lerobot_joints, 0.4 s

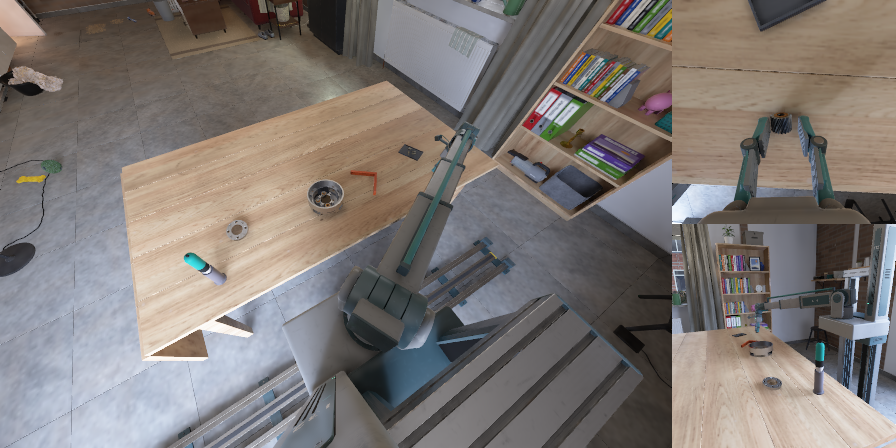R joints 62 83 194 177 9 -79 -69, 475 -722 27, 16 2 -99, 10 -99 0, 36. Torso joints 630. Base. Camera 14 136 844, 45 -26 -85, -50 -87 0
{"j1.pos": 61.9, "j2.pos": 82.5, "j3.pos": 193.9, "j4.pos": 177.0, "j5.pos": 8.9, "j6.pos": -79.1, "j7.pos": -69.1, "grip.pos": 38, "t1.pos": 630.0, "forward.pos": 0.0, "left.pos": 0.0, "turn_left.pos": 0.0}

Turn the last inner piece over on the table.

{"j1.pos": 66.9, "j2.pos": 80.3, "j3.pos": 182.8, "j4.pos": 166.1, "j5.pos": 28.3, "j6.pos": -72.9, "j7.pos": -79.1, "grip.pos": 38, "t1.pos": 630.0, "forward.pos": 0.0, "left.pos": 0.0, "turn_left.pos": 0.0}
